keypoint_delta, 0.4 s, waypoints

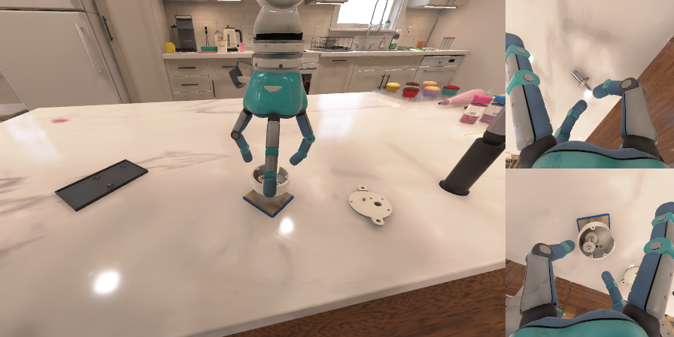R 30 155 255, 0 100 0, 99 0 -11, 60, tips 0 -37 124, 96 0 108, 0 37 123, -95 0 110. L -433 213 80, -1 100 -5, 98 0 -18, 17, tips 0 15 111, 96 0 108, 0 -15 111, -96 0 109. Base. Head -5 35. Camera 264, 0 57 82, 100 0 0

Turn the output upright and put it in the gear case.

R500500500t500500500i500500500m500500500r499500499 L500536501502500491493499490t500500500i500500500m500500500r500500500 E501500
